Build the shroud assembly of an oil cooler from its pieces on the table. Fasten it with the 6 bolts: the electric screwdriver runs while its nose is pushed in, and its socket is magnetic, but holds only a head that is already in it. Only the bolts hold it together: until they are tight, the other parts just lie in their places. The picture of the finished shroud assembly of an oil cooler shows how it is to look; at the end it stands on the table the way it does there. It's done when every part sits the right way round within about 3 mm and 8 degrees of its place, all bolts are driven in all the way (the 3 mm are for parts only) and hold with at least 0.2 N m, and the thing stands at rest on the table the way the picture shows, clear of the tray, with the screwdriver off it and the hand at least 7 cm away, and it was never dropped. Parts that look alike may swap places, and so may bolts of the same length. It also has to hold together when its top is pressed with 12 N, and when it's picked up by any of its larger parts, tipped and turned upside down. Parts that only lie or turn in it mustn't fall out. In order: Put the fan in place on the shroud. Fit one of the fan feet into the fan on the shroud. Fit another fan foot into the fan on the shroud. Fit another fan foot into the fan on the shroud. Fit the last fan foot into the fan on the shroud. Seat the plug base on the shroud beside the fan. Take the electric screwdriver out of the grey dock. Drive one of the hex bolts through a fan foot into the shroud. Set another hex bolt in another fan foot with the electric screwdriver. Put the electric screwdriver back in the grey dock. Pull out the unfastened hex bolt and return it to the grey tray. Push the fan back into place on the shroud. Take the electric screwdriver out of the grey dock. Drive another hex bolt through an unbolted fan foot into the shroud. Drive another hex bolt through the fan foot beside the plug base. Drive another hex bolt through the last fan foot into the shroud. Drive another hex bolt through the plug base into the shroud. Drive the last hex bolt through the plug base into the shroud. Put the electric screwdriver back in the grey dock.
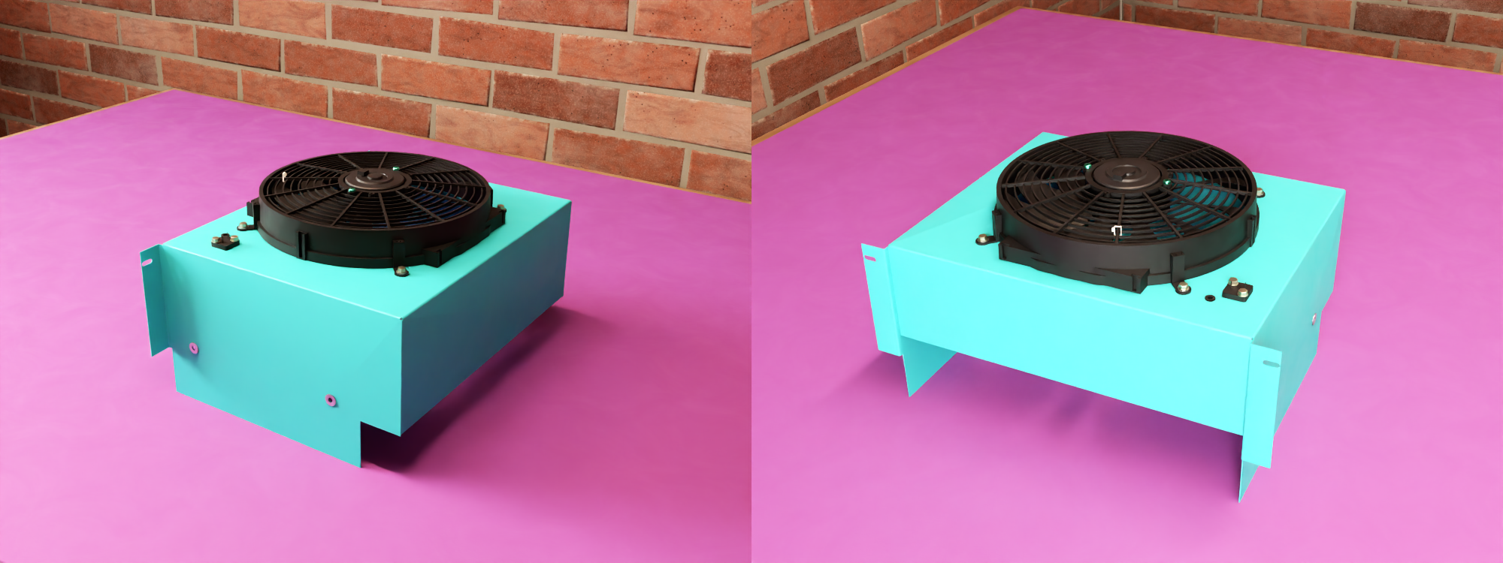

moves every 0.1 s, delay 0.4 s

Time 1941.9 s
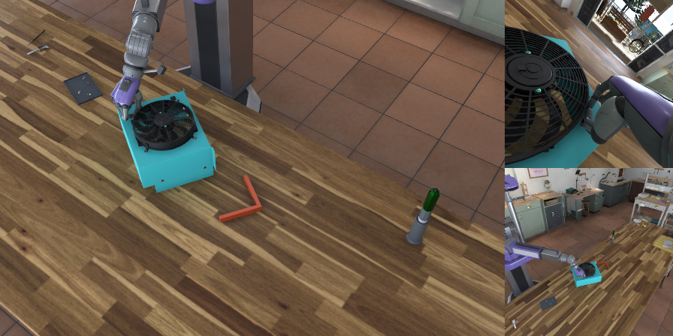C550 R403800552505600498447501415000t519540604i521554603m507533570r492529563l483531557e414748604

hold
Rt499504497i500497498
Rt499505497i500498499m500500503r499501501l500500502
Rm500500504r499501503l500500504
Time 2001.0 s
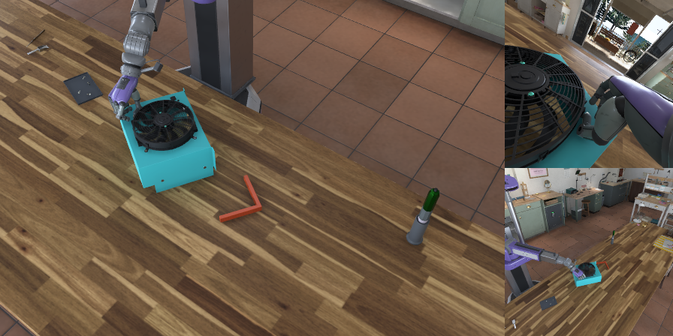C550 R401800550511597476447485417007t518529604i518566605m507536587r492531578l482532571e411753612

hold
hold
R499499501
hold
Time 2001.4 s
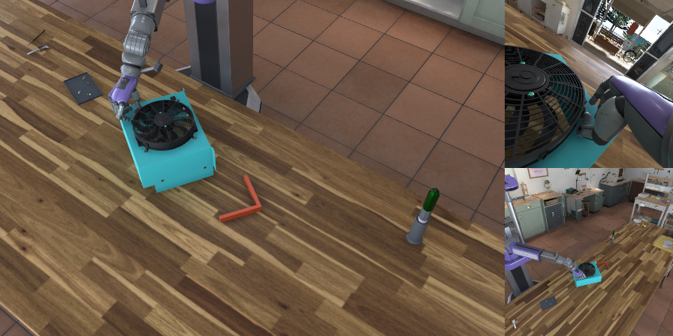C550 R401800550511597476447485417006t518530604i518566605m507536587r492531578l482532571e411753612

Rt500502500
hold
hold
R500499500
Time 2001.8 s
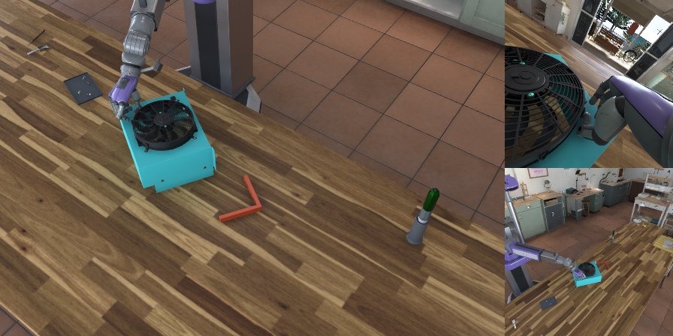C550 R401800550511597476447485417006t518530604i518566605m507536587r492531578l482532571e411753612

hold
R499498500
hold
R499499501t500503499
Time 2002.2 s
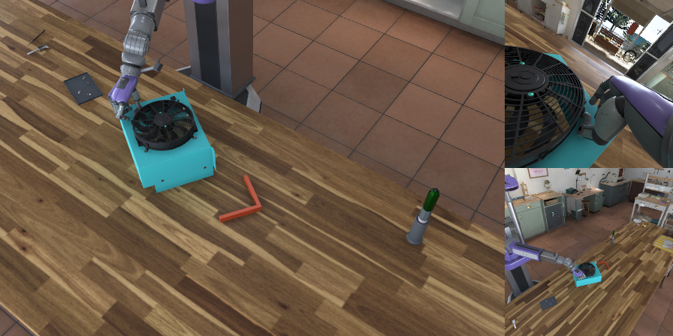C550 R401800550511597476447485417006t518530604i518566605m507536587r492531578l482532571e411753612

hold
hold
hold
hold
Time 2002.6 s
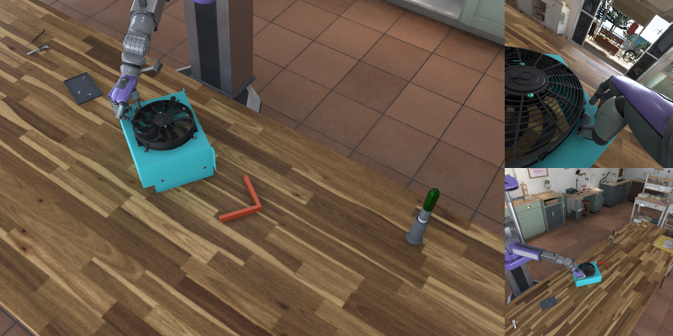C550 R401800550511597476447485417007t518530605i518566605m507536587r492531578l482532571e411753612

R499498500
hold
Rt500503498
hold
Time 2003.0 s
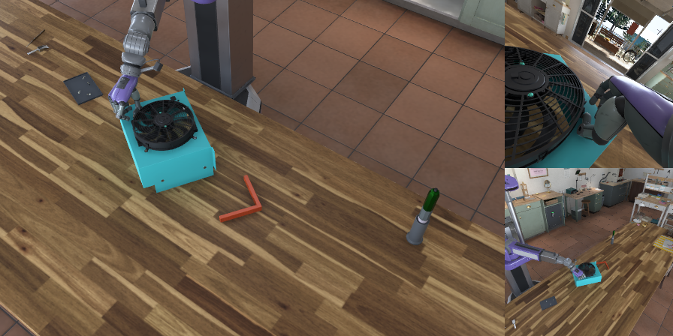C550 R401800550511597476447485417006t518530604i518566605m507536587r492531578l482532571e411753612

hold
hold
hold
hold
